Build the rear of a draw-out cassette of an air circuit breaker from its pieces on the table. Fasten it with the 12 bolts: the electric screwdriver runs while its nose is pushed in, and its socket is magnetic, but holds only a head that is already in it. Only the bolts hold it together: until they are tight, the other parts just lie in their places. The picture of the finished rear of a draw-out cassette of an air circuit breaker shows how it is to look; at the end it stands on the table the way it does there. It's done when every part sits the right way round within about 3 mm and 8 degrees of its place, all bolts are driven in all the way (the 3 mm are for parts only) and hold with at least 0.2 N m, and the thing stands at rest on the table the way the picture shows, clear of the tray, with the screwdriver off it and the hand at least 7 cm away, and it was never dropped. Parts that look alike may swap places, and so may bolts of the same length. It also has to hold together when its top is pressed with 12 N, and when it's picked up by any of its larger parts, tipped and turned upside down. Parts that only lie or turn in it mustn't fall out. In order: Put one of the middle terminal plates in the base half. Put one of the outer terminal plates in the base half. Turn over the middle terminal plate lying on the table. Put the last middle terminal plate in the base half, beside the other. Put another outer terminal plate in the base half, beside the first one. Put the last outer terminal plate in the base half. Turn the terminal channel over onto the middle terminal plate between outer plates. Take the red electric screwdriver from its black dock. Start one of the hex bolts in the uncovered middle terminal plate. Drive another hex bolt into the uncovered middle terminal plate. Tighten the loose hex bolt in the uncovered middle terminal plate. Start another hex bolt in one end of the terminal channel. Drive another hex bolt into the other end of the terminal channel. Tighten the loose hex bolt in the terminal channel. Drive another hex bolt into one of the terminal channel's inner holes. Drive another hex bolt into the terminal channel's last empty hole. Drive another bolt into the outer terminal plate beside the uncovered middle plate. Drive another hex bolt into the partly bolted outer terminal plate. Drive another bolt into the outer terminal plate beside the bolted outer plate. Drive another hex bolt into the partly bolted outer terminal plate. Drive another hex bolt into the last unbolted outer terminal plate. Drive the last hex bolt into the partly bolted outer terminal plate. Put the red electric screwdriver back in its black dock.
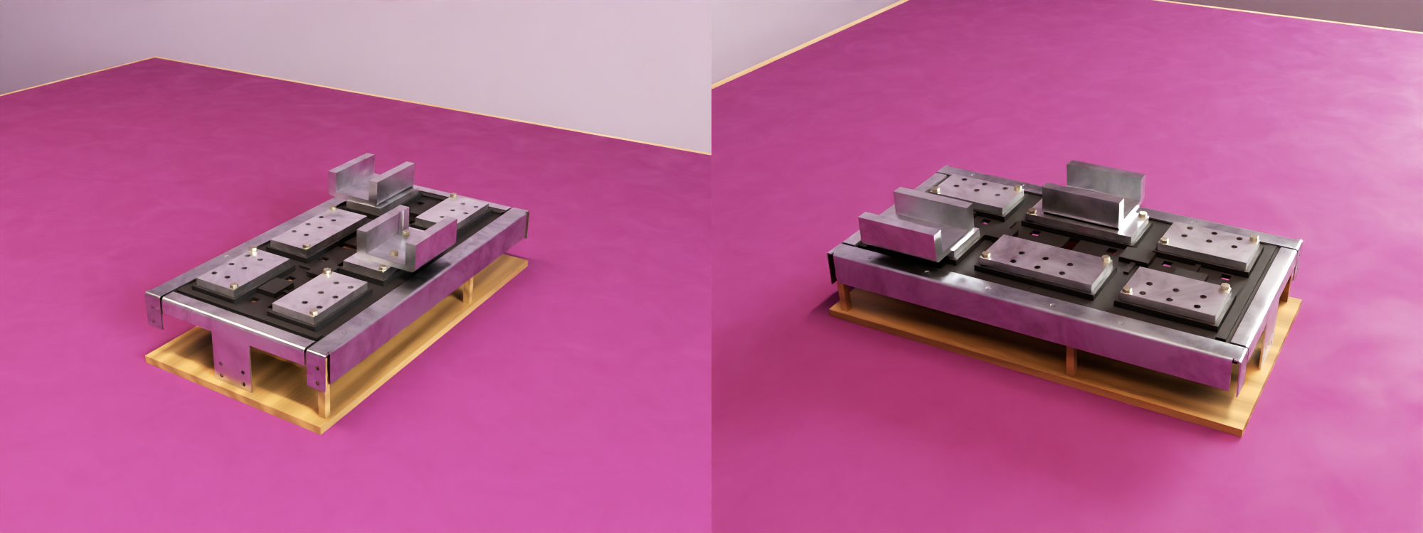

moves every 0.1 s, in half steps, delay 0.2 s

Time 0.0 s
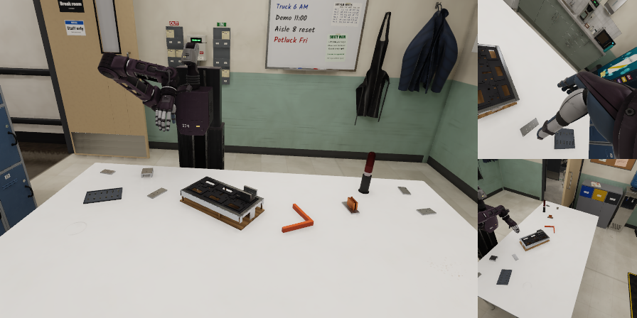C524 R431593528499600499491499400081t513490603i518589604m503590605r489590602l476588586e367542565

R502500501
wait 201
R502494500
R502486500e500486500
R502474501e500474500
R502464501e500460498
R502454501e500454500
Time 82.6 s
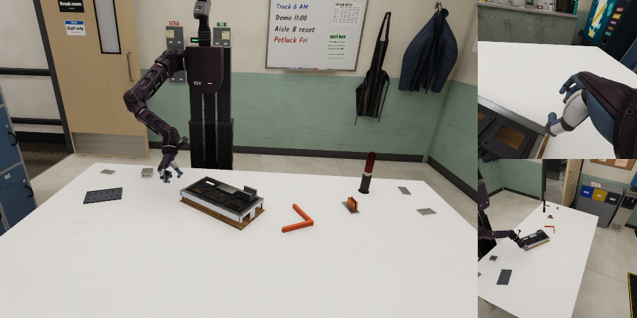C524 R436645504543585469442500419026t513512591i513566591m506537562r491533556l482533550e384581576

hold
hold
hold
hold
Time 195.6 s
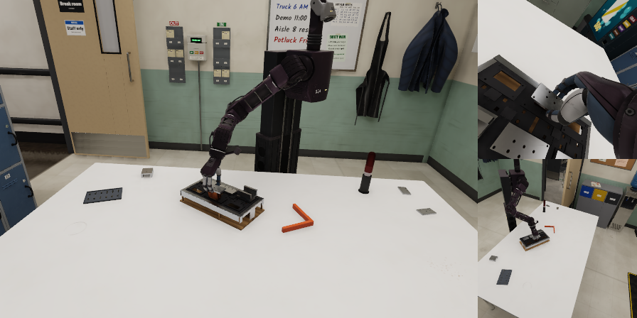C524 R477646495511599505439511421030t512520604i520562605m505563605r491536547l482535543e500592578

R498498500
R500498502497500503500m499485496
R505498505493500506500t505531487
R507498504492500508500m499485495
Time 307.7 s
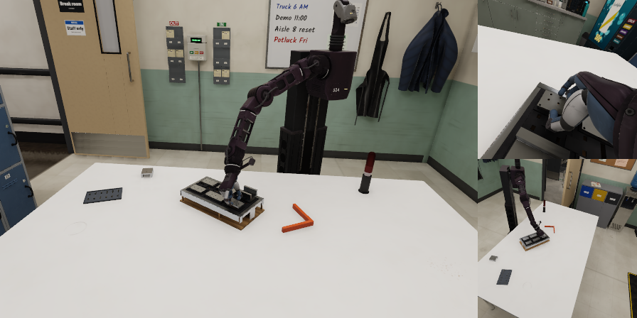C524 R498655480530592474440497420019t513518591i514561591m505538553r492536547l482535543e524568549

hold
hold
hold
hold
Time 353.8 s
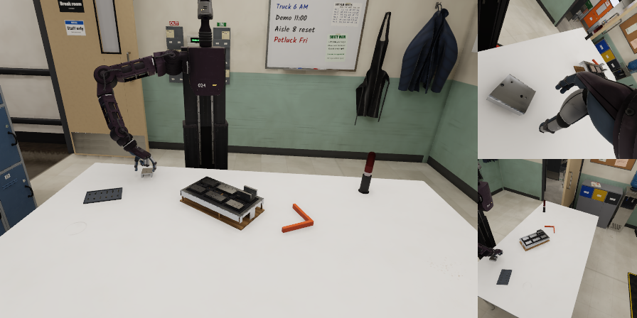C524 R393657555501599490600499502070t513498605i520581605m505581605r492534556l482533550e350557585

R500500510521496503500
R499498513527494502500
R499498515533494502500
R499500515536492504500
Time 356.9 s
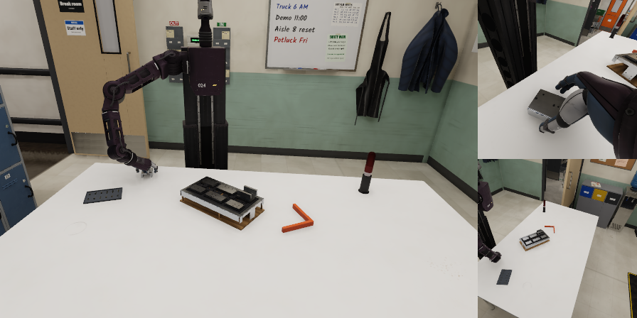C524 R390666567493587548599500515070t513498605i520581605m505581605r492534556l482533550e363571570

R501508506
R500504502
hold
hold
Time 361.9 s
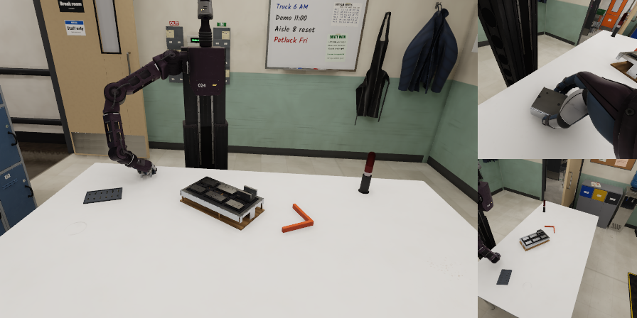C524 R389669569493588548599500515047t513508605i520568605m505568605r491536547l482535543e364573570

R502482501
R503478503t501528494
R502476501
R502476501
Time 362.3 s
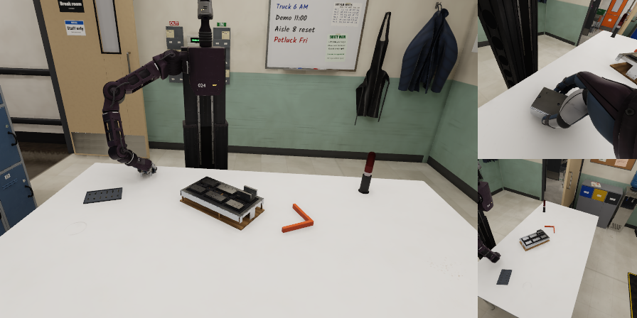C524 R390667569493588548599500515047t514508605i520568605m505568605r491536547l482535543e363571571

R502480500
R500484500
hold
hold
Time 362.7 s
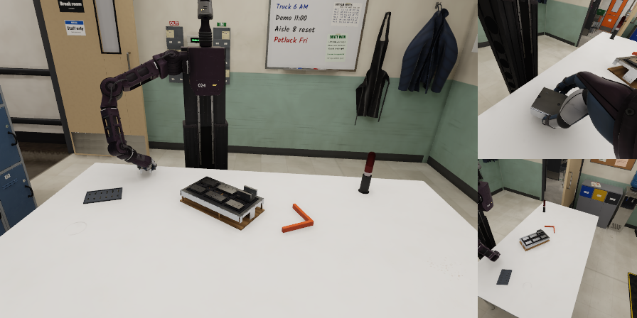C524 R390662569493588548599500515047t513508605i520568605m505568605r491536547l482535543e360568572

hold
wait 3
B495501500
B484504500
B470508500
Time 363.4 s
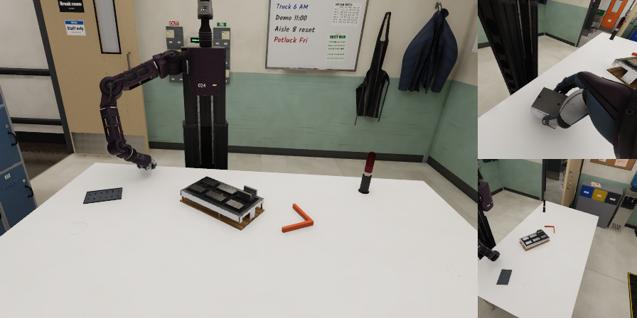C524 R389661569493588548599500515047t513508605i520568605m505568605r491536547l482535543e360567572

B458512500
B448514501
B442515501
B440515501
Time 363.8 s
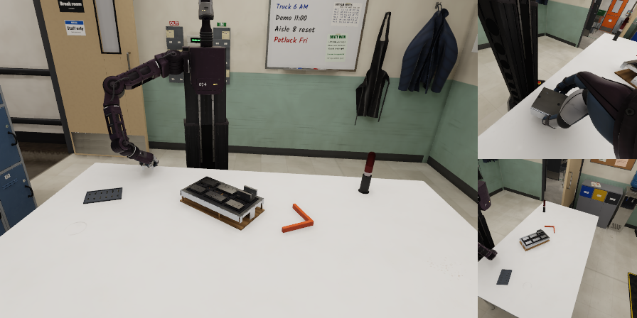C524 R390662580493587548599500515047t513508605i520568605m505568605r491536547l482535543e361567584

B442515500
B448514500
B458511500
B470508500
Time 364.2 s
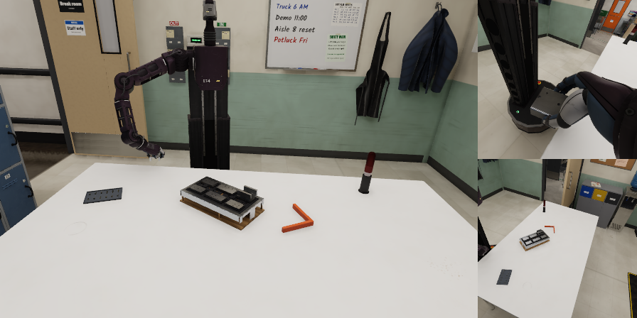C524 R392661606493588548599500516047t513508605i520568605m505568605r491536547l482535543e363567609

B485504500
hold
hold
hold
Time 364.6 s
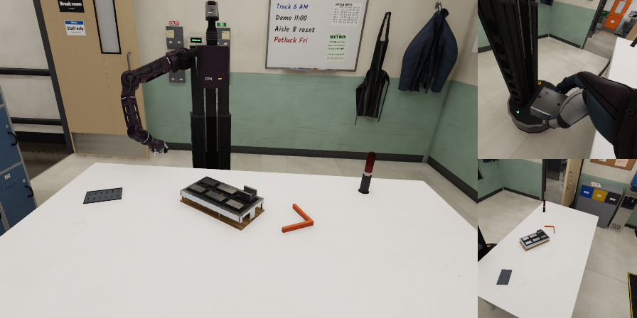C524 R393661621493588547599500516047t513508605i520568605m505568605r491536547l482535543e364567622

hold
hold
hold
hold
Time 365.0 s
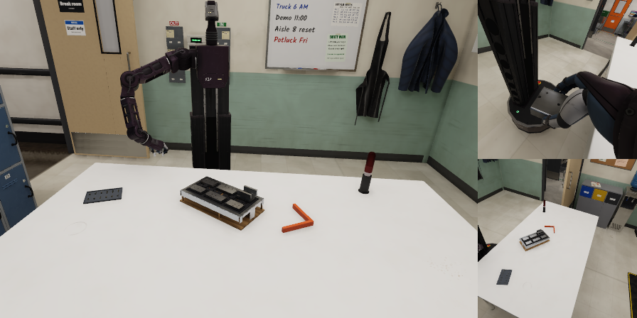C524 R393662620493588548599500516047t513508605i520568605m505568605r491536547l482535543e364567622

hold
hold
hold
hold
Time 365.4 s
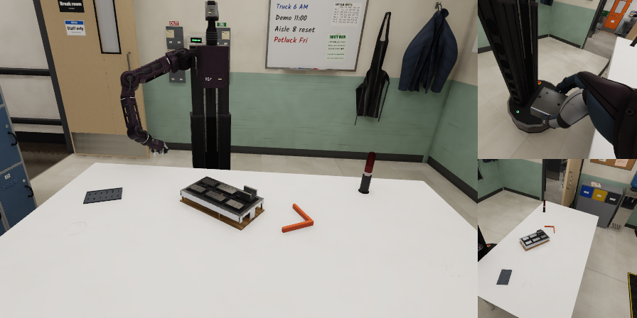C524 R393661620493588548599500516047t513508605i520568605m505568605r491536547l482535543e364567622

hold
hold
hold
hold
hold
Rt502528495
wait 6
Rt503529494
Ri499485497
hold
R504498499m499486496
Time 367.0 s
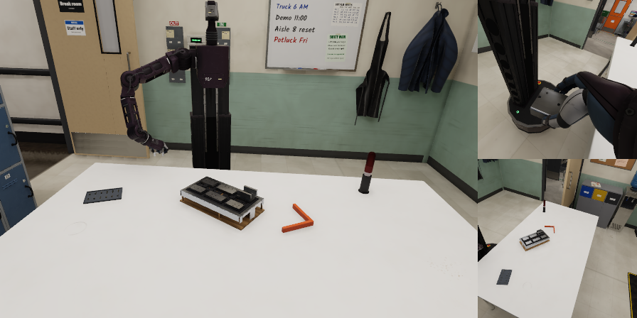C524 R393661620493588548599500516047t513508605i520568605m505568605r491536547l482535543e364567622

R509498496498502499500
R518498488493502497500
R524496482488504495500t501530494m500487497
R533494476486506493500
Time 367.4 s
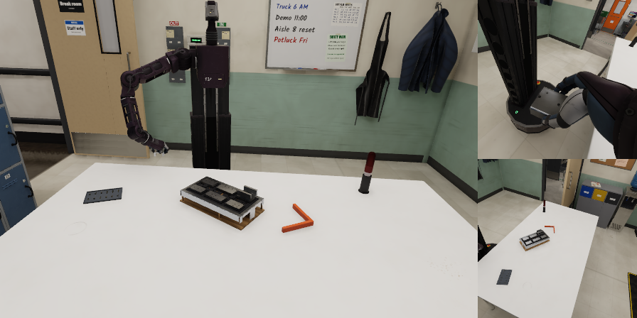C524 R394661619494588547599499515047t514508605i520568605m505567605r491536547l482535543e364567622

R543494471484506492500
R553494465481508490500
R558492458477510489500t502529494
R564490450472512486500
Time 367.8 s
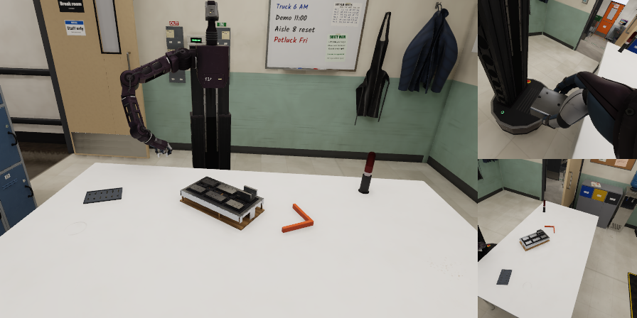C524 R401661613500593538599496512047t513508605i520568605m505568605r491536547l482535543e363566622

R571492444470514485500
R572494440470518485500
R569494436470520487500
R565492435471520488500
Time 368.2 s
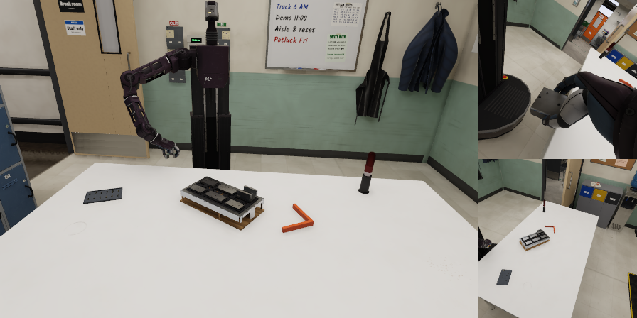C524 R415659602511597519599487504047t513508605i520567605m505568605r491536547l482535543e364567622

R563494436471522488500
R557494435471526488500
R548496435471526488500
R540496435473528490500
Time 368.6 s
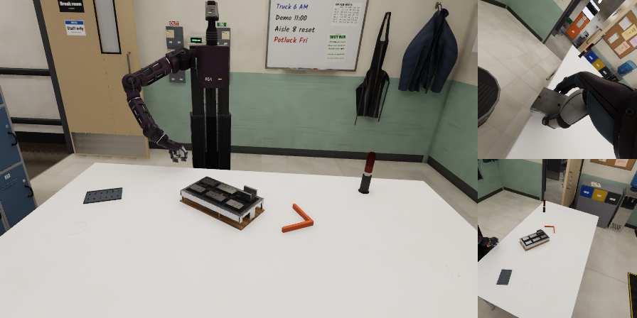C524 R428658588521598497597479493047t513508605i520567605m505568605r491536547l482535543e366571621

R534498436475530491500
R525496441476532493500
R518492444478534495500
R508488447481534496500
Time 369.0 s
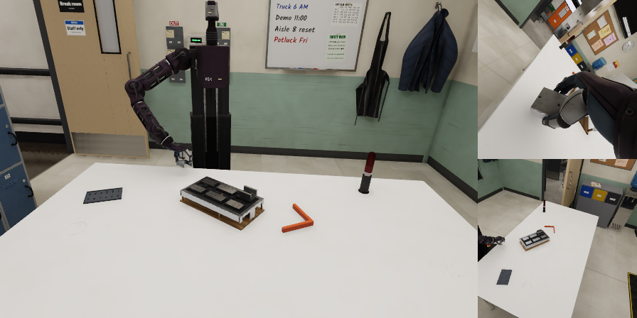C524 R436657574525594475593470478047t513508605i520567605m505568605r491536547l482535543e369578623

R500486449483536498500
R491486453484536502500
R486486458482534504500
R484490467481530509500
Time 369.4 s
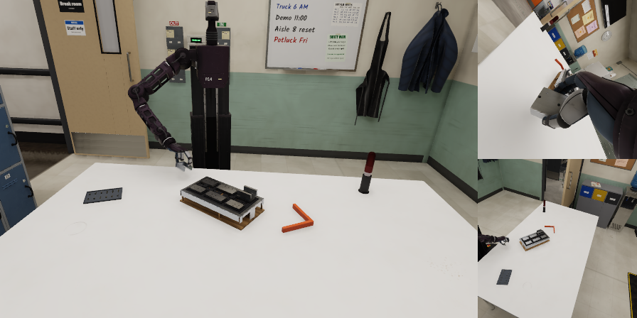C524 R436655563518589458585464461047t513508605i520567605m505568605r491536547l482535543e371585628

R482496476481528515500
R480498484480526519500
R477500491479524524500
R471500499481524525500
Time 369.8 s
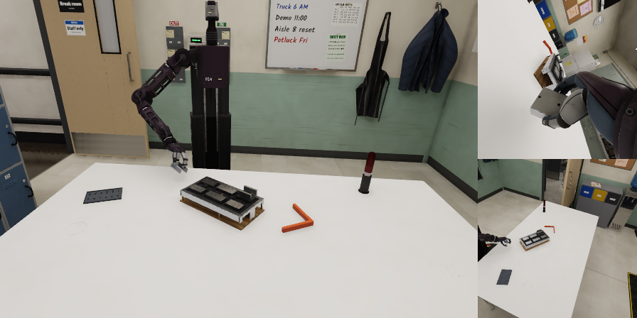C524 R432653556502584446578464449047t513508605i520567605m505568605r491536547l482535543e373591634

R464500504484526526500
R457500508488526528500
R453502511490526527500
R448504514492526527500
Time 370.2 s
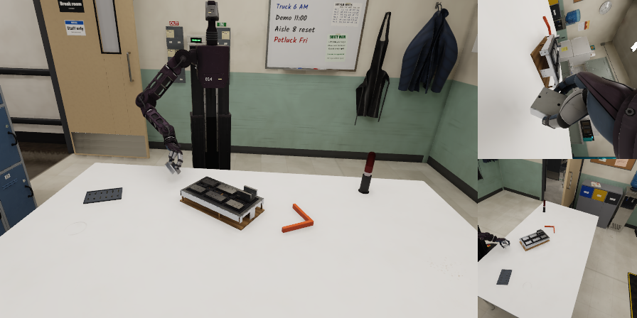C524 R424653555478575438574471439047t513508605i520567605m505568605r491536547l482535543e375597641

R447506521494528528500
R442508526496528528500
R440510533500528527500
R438510535502526526500
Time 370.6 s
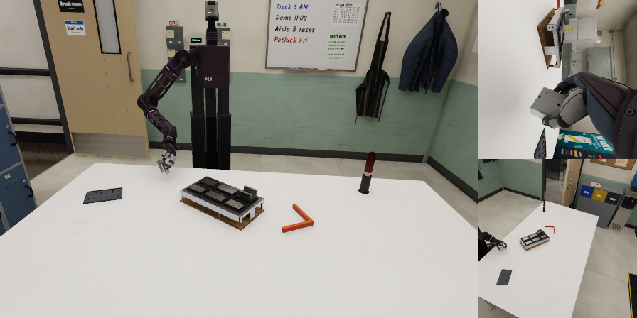C524 R413654558453566441566481427047t513508605i520567605m505568605r491536547l482535543e376599645

R440508535502526524500
R446508533503522522500
R456508529502520518500
R464508523502516516500
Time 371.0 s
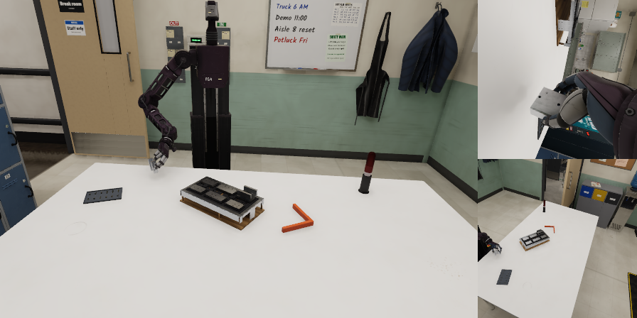C524 R399656565433556452554492416047t513508605i520567605m505568605r491536547l482535543e375600650

R473508517503512512500
R482510510502508510500
R489516507501506506500
R497518503t502528494
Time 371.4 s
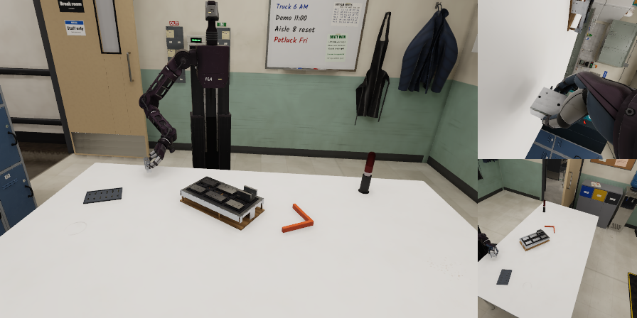C524 R392657570423550460546498411047t513508605i520567605m505568605r491536547l482535543e376601653

R500518502e507504494
R502512500
hold
R502500500t502528495
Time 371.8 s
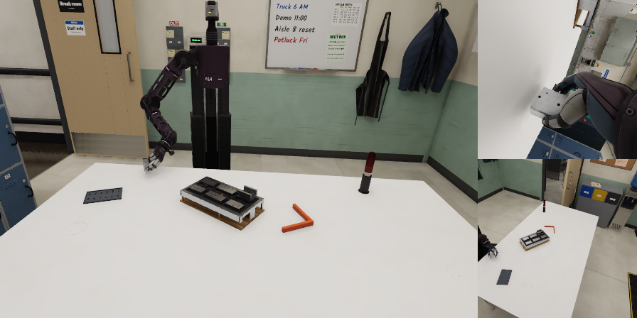C524 R390661571422549461544499410046t513508605i520567605m505568605r491536547l482535543e377602653

Ri499486498
Rt502527495
Rm500488497
hold
Rt501527495
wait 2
R502502500
R502506500
R502508501
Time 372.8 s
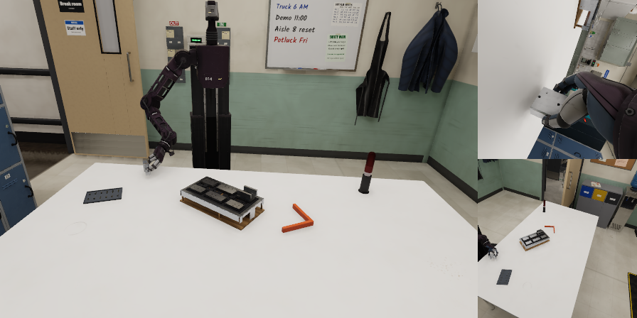C524 R390661570422549461544499410047t514508605i520567605m506567605r491536547l482535543e377602652

R500510502
R500510502
R500508500
R502506500
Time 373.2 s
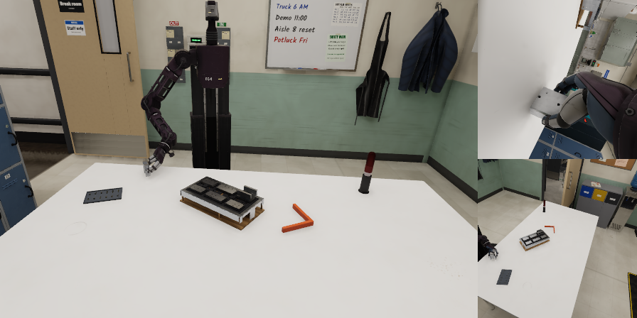C524 R390663571422549461544499410047t514508605i520567605m506567605r491536547l482535543e378603652

R502500500
hold
hold
hold
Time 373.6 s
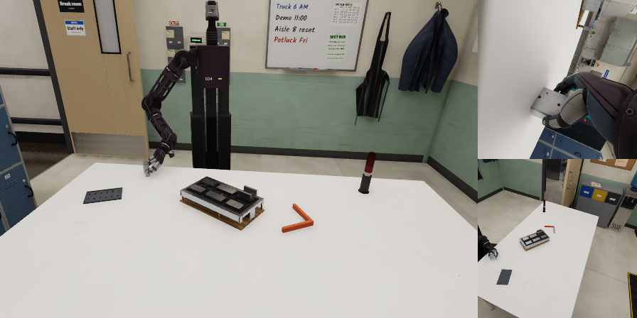C524 R390664571422549461544499410047t513508605i520567605m505567605r491536547l482535543e379603652

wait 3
Rt502525496i499487498m499489498l500501500
Rt501511499i500494499m500495499l500501500
Rt500499500i500501500m500501500l500499500
Rt500498500i500503500m500503500l500499500
Rt500496500i500504500m500504500
Rt500489499i500513500m500513500r500500501l501499502
Rt500485499i500516500m500516500r500498505l501499505
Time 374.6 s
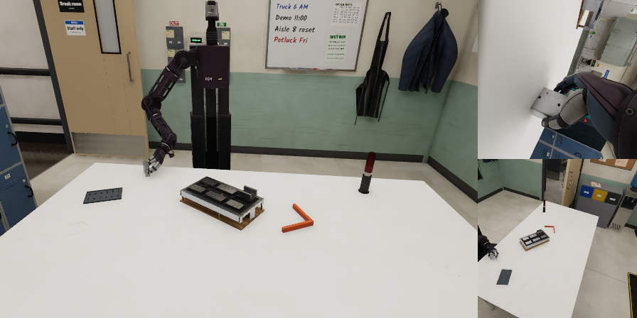C524 R390664570422549461544499410052t513505605i520570605m505570605r491536547l481534543e379603652

Rt500489499r500499504
Rt500496500l500500502
Rr500498503l500500501
Rr500498503l500500501
